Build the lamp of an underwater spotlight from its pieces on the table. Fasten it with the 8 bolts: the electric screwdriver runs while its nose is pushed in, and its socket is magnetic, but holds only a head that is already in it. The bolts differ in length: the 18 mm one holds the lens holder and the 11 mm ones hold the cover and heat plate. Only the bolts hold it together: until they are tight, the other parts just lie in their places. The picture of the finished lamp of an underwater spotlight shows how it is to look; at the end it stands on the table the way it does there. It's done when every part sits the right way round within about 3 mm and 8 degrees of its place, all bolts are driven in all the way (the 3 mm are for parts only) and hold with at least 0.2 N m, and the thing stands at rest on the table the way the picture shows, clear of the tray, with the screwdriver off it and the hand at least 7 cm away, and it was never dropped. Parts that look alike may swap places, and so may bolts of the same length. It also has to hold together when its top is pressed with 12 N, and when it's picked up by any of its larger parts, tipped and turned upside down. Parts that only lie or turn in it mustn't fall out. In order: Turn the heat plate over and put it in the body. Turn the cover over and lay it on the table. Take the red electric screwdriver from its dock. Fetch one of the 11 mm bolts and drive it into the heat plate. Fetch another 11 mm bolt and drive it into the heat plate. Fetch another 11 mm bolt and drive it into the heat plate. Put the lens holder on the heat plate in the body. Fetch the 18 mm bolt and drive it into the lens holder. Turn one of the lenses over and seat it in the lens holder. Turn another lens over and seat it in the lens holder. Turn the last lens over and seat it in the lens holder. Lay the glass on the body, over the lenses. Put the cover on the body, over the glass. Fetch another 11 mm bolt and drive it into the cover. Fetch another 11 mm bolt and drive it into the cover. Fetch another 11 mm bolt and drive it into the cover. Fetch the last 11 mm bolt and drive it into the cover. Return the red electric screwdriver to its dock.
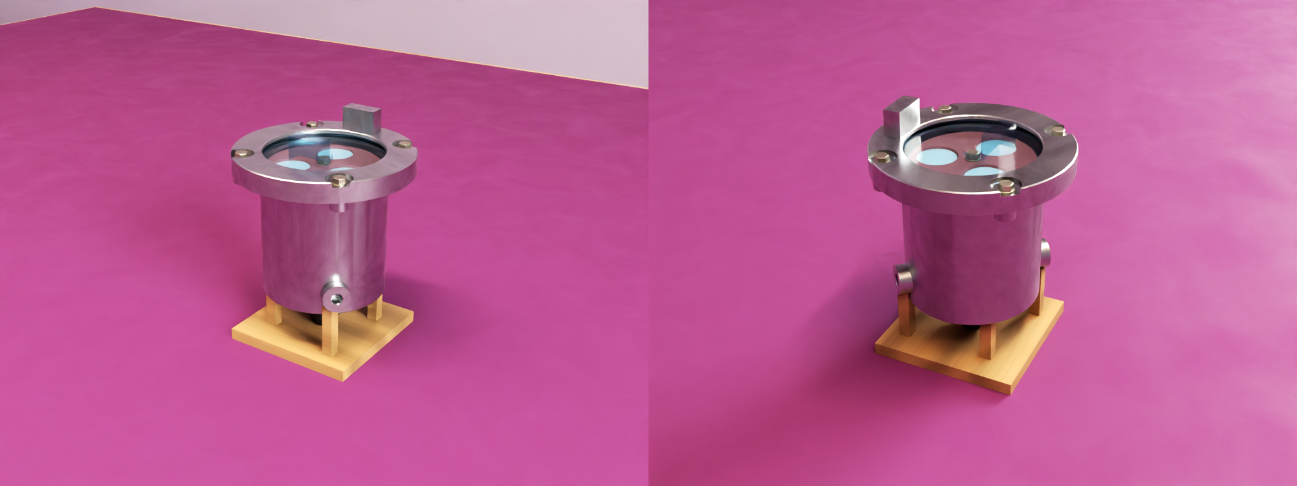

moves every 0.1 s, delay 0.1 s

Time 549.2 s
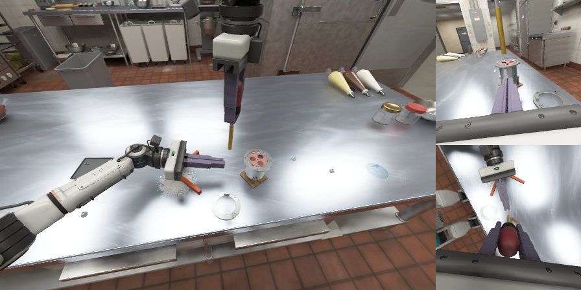C544 R507559338499600502539499592036e568498295 L504605339599513497497498400002e397583276 E500545

L510501500
L508501500
L505501500
hold
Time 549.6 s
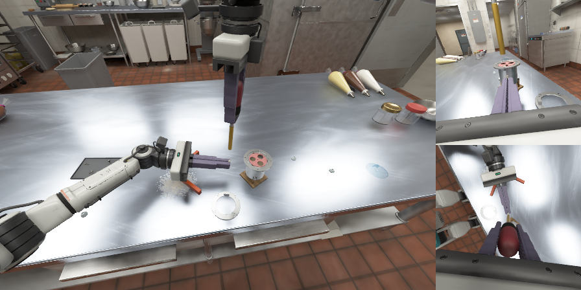C544 R507559338499600502539499592036e568498295 L508606339599512496496499400002e400584277 E500545

hold
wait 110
R500503499
R500508499
R500516499
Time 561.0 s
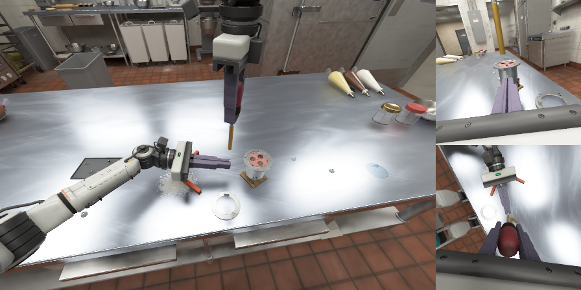C544 R507559338499600502539499592036e568498295 L508606339599513496497499400002e400584277 E500545

R501524498
R502524498
R502518499
R500510500
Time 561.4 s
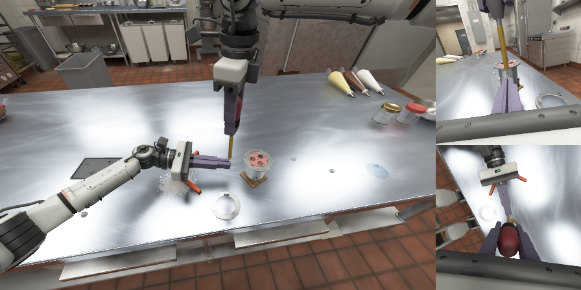C544 R508569337499600502539499592036e570502297 L508606339599513496497499400002e400585277 E500545

R500505500
R500502500
R500502500 L500499500
hold
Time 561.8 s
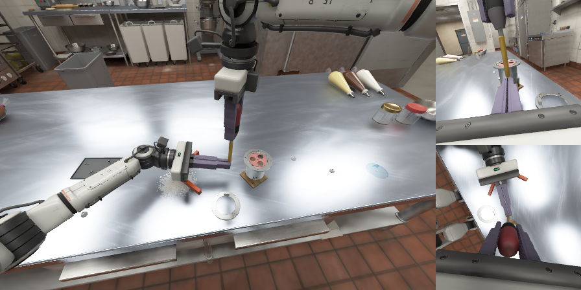C544 R508572337499600502539499592036e571503298 L508606339599513496497499400002e400584277 E500545

hold
hold
hold
hold
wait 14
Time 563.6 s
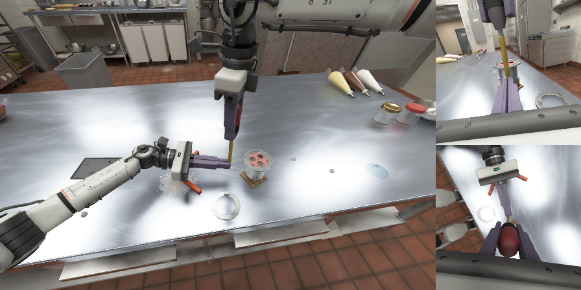C544 R508572337499600502539499592036e570503298 L508606339599513496497499400002e400584277 E500545

R501502501
R502502502
R503502502
R502501501501499500500
R500501499501492500500
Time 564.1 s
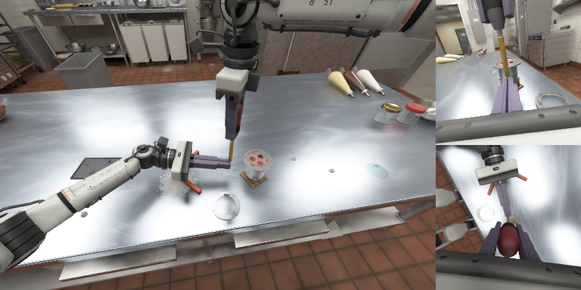C544 R508572338499600501538499592036e571504298 L508606339599513497497499400002e400584277 E500545

R498501498501483499500
R498501498500478500500
R499501499500478500500
R500501500499485501500 L500499500
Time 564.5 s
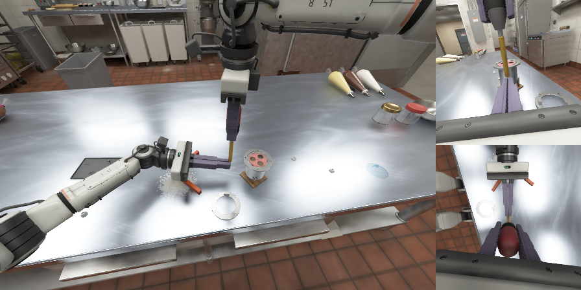C544 R508572337499600502514498599036e571504298 L508606339599513496496499400002e400584277 E500545

hold
R499500499500499500500
R499500499
hold
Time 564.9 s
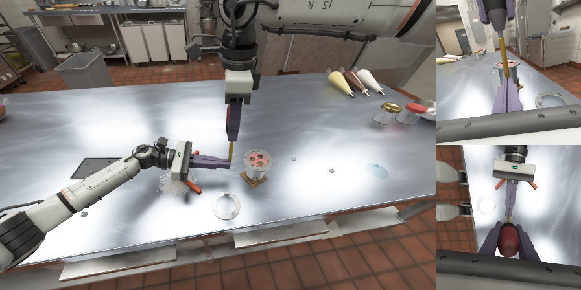C544 R508573337499600502504498600036e571505298 L508606339599513496496499400001e400584277 E500545

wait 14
R500499500
R500498500
hold
hold
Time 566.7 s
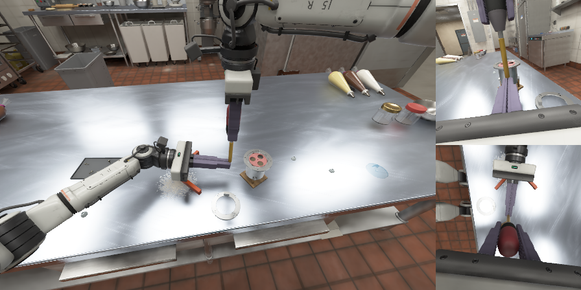C544 R508573338499600502504498600036e571505298 L508606339599512496497499400001e400584277 E500545

hold
hold
hold
hold
hold
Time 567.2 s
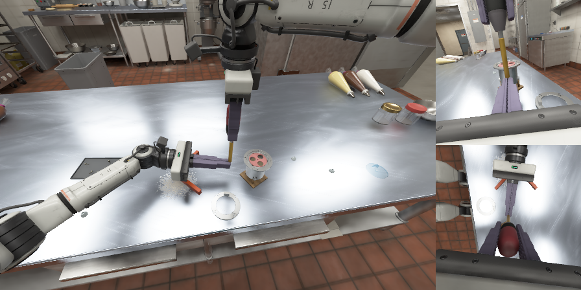C544 R508572338499600502504498600036e571505298 L508605339599512496497499400001e400584277 E500545

hold
hold
hold
hold
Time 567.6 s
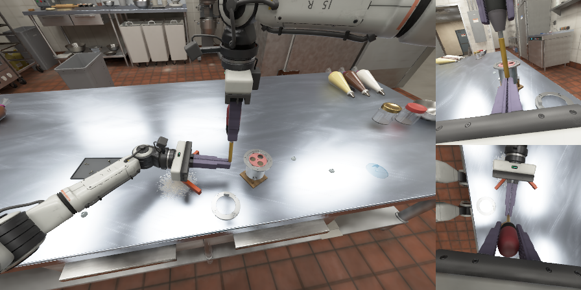C544 R508572338499600502505498600036e571505298 L508606339599512496497499400001e400584277 E500545

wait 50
L500501500500500500540
L500501500500500500540
L500501500500500500540
L500500500500500500540
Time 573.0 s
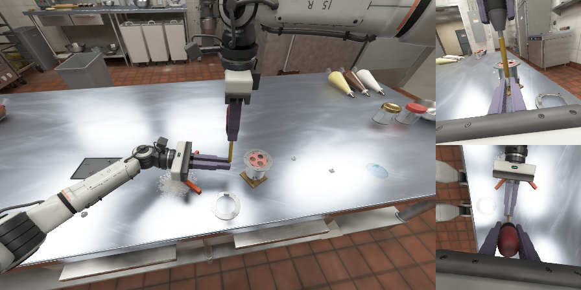C544 R508572337499600502504498600036e571505298 L508606339599512496497499400021e400585277 E500545

L500499500500500500540
L500499500500500500540
L500499500500500500540
L500500500500500500538
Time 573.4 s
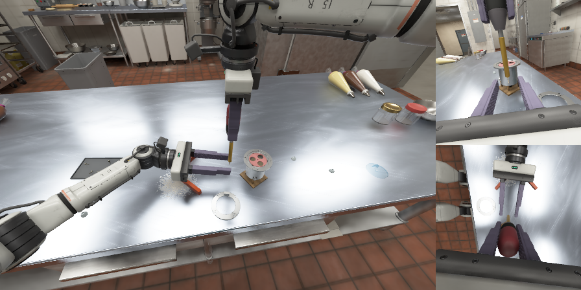C544 R508572337499600502504498600036e571505298 L508606339599512496497499400059e400585277 E500545

L500500500
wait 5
R500498500
R500492499
R500485499e498491496
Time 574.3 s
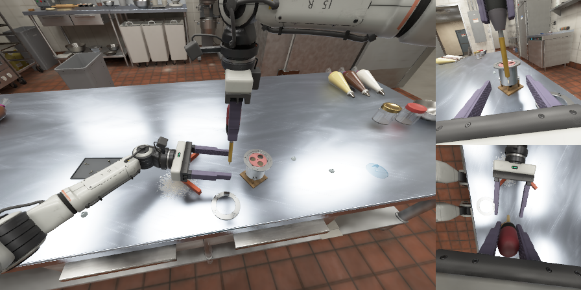C544 R508572338499600502505498600036e571505298 L508606339599512496497499400086e400585277 E500545

R503480500
R507479500
R516486500 L506501500
R526495500 L514502500501500501500
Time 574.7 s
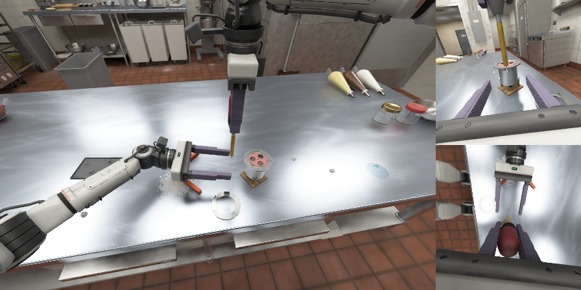C544 R510565337499600502504498600036e572501296 L508606339599512496496499400086e400585277 E500545

R533499500 L522503500500500502500
R535499500 L527503499500499502500
R532500500 L528504499500499502500
R525501500 L528504500500500502500
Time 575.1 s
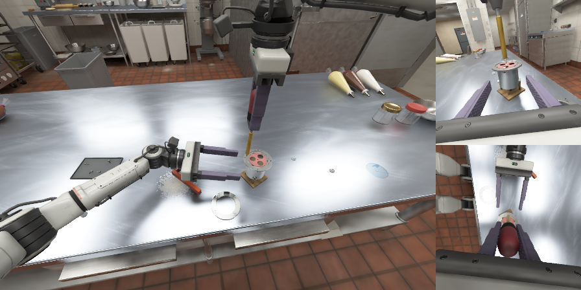C544 R523563337499600502504498600036e583502293 L517607339599514497497499400086e405585280 E500545

R515503500 L528505500
R505504500 L527505501
R500502500 L524504500500500501500
L519503500
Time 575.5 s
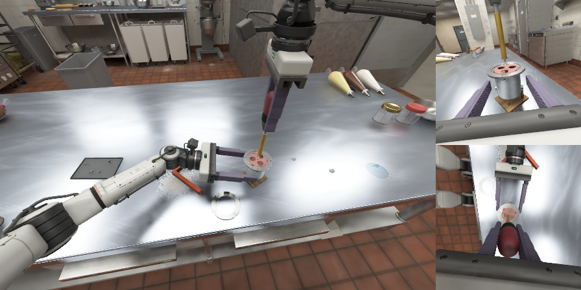C544 R530565337499600502504498600036e588503292 L529609339599516496497499400086e413586283 E500545

R500499500 L511501500
hold
hold
L500500500500500500460
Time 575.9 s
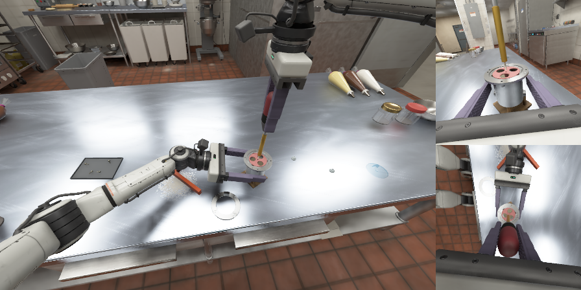C544 R530565337499600502504498600036e588503292 L535610339599517497497499400086e417587285 E500545

L500500500500500500460
L500500499500500500460
L500500499500500500460
L500500500500500500490
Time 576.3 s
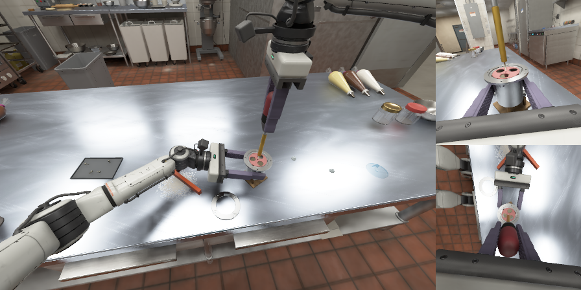C544 R530565337499600502504498600036e588503292 L535610339599517497497499400066e417587285 E500545

L500500500500500500490
L500500500500500500490
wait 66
R500500500
R500501500
R500502500e499498500
R500503500
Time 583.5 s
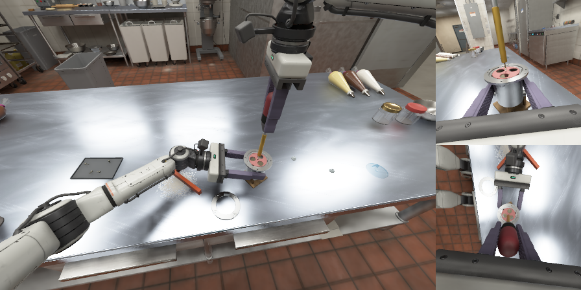C544 R530566338499600502504498600036e588504292 L535610339599517497497499400066e417587285 E500545

hold
hold
R500499500
hold
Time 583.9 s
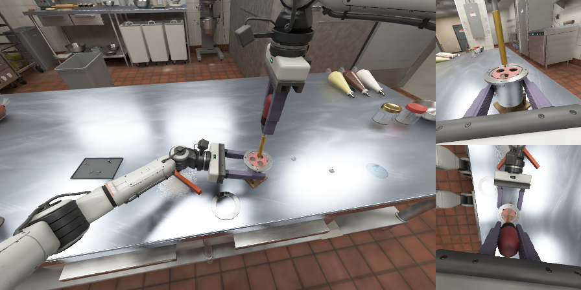C544 R530567338499600502504498600036e588504292 L535610339599517497497499400066e417587285 E500545

hold
hold
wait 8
R500501500
R500504500
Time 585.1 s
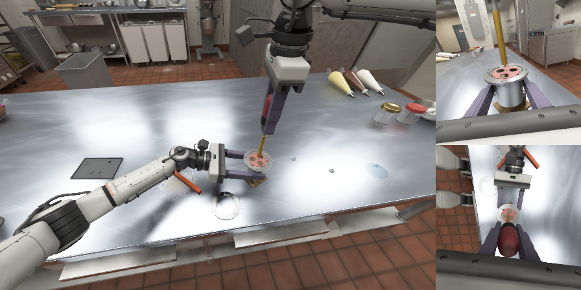C544 R530567338499600502504498600036e588504292 L535610339599517497497499400066e417587285 E500545

R500506500
R500506500
R500505500
R500506500
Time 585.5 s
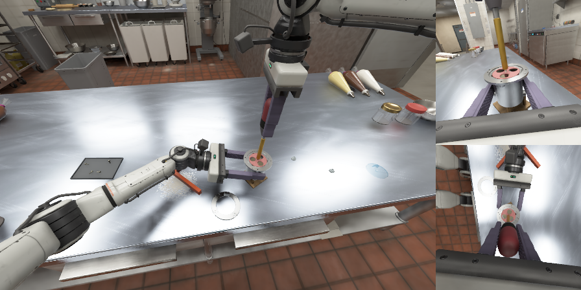C544 R530569338499600502505498600036e589505292 L535610339599517497497499400066e417587285 E500545

R500507500
hold
hold
R500505500
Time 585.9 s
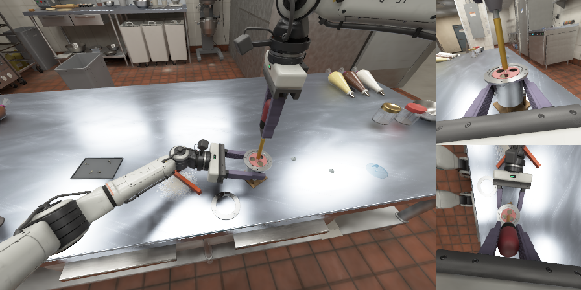C544 R530570338499600502505498600036e589505292 L535610339599517497497499400066e417587285 E500545

R500506500
hold
hold
hold
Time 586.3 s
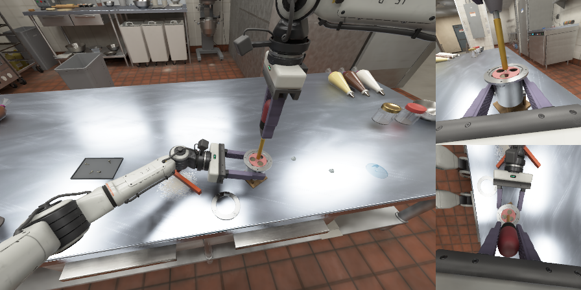C544 R530570338499600502505498600036e589505293 L535610339599517497497499400066e417587285 E500545

R500506500
hold
hold
hold
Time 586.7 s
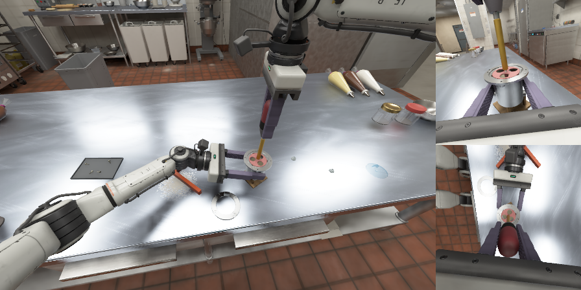C544 R530571338499600502505498600036e589505293 L535610339599517497497499400066e417587285 E500545

R500506500
hold
hold
R500506500
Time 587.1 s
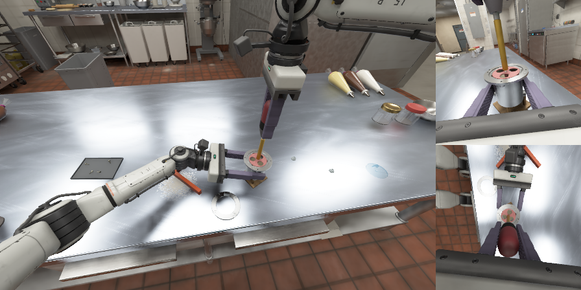C544 R530571338499600502505498600036e589505293 L535610339599517497497499400066e417587285 E500545

hold
hold
R500506500
hold
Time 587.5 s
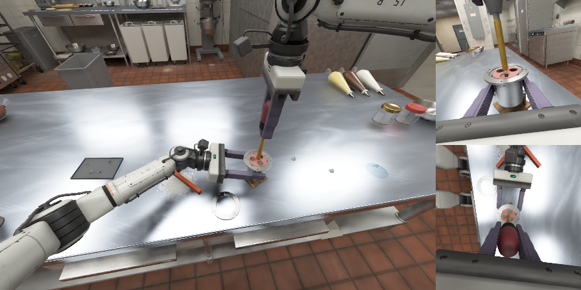C544 R530571338499600502505498600036e589505293 L535610339599517497497499400066e417587285 E500545

R500506500
hold
R500506500
hold
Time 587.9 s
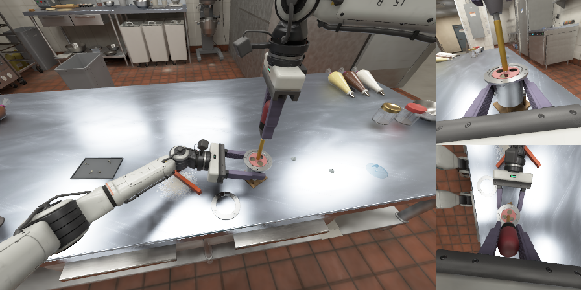C544 R530571338499600502505498600036e589505293 L535610339599517497497499400066e417587285 E500545

hold
R500506500
hold
hold
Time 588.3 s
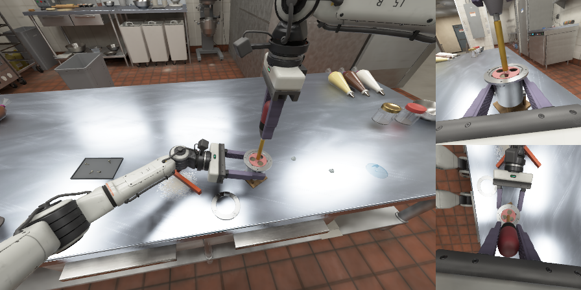C544 R530571338499600502505498600036e589505293 L535610339599517497497499400066e417587285 E500545

R500506500
hold
hold
R500506500
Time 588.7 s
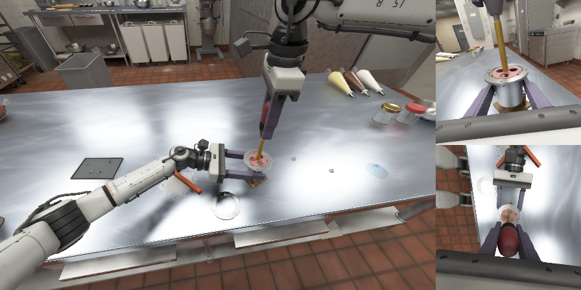C544 R530571338499600502505498600036e589506293 L535610339599517497497499400066e417587285 E500545

hold
hold
hold
hold
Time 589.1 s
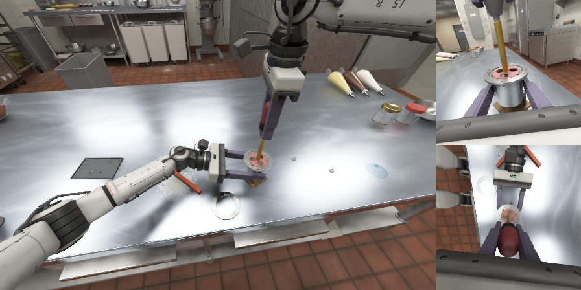C544 R530571338499600502505498600036e589506293 L535610339599517497497499400066e417587285 E500545

R500506500
hold
hold
hold
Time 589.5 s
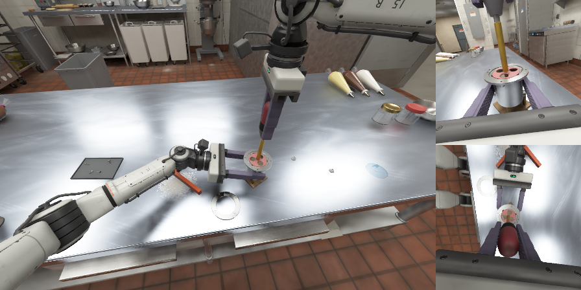C544 R530572338499600502505498600036e589506293 L535610339599517497497499400066e417587285 E500545

hold
R500506500
hold
hold
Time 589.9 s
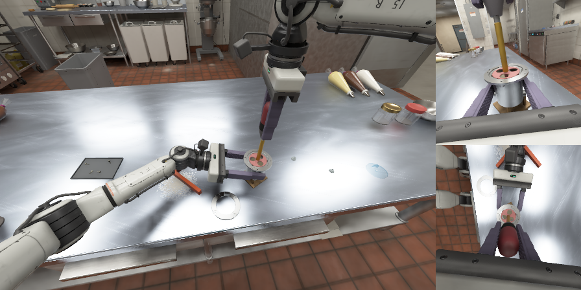C544 R530572338499600502505498600036e589506293 L535610339599517497497499400066e417587285 E500545

hold
hold
R500506500
hold
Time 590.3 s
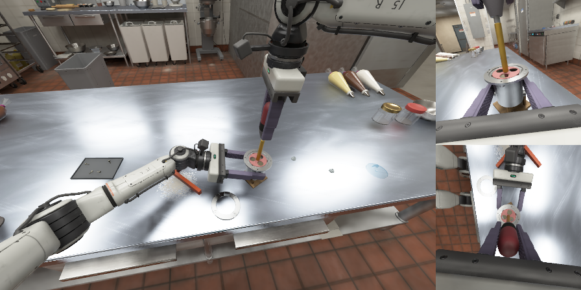C544 R530572338499600502505498600036e589506293 L535610339599517497497499400066e417587285 E500545

hold
hold
hold
hold
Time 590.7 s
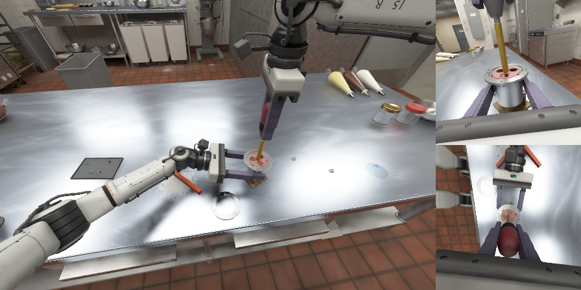C544 R530572338499600502504498600036e589506293 L535610339599517497497499400066e417587285 E500545

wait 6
Re504580522
hold
R503505501
hold
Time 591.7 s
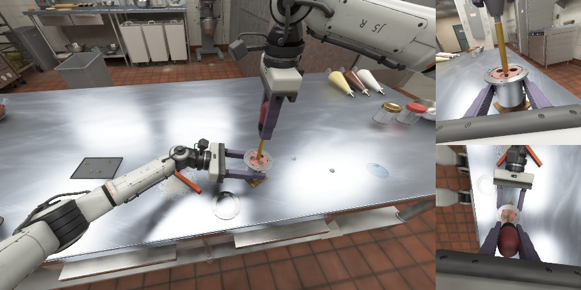C544 R530571337501600503504497600036e589520298 L535609339599517497497499400066e417586285 E500545

hold
hold
hold
hold
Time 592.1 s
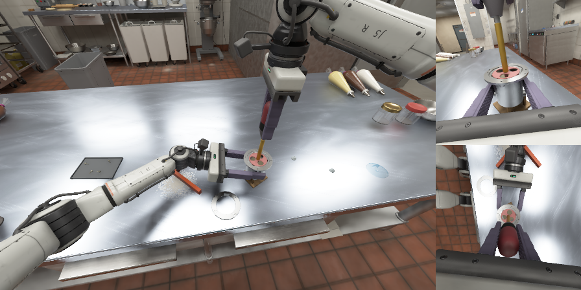C544 R530571338499600502504498600036e590525298 L535609339599517497497499400066e417586285 E500545

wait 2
R500504500500499500500 L500501500
R500501500500497500500 L500503500
R501498500499496500500e500493499 L500506500
R501497500499497500500 L500508500
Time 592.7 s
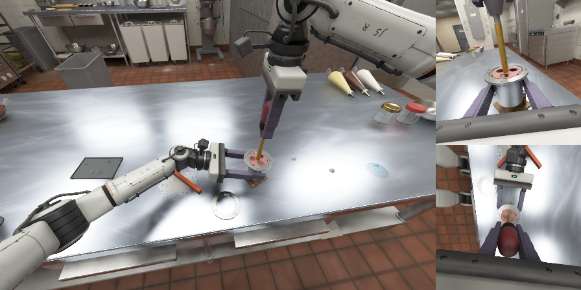C544 R530571338499600502502498600036e590524298 L535609339599516497497499400066e417587285 E500545

R501497500500498500500e501491498 L500510500
R501494500
R501493500e499489498
R500495500 L500511500
